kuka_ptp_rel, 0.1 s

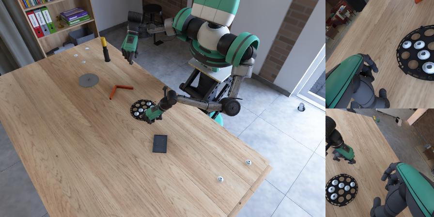R joints 69 49 -29 114 73 -97 16, 490 -181 1094, 0 0 -100, 84 53 0, 26, tips 16 18 107, 17 76 108, 6 44 74, -10 40 66, -21 39 60. L joints 43 21 -42 96 33 -72 10, 551 31 818, 1 0 -100, -83 56 0, 26, tips 17 -18 107, 17 -75 108, 6 -44 74, -10 -40 66, -22 -38 60. Torso joints 231. Base. Camera 1018 608 1774, -45 -48 -75, -73 68 1

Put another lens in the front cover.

R: GRIP(26.9)
L: PTP_REL {A1 -1.16, A2 2.75, A3 1.71, A4 1.08, A5 2.23, A6 0.59, A7 -1.70}
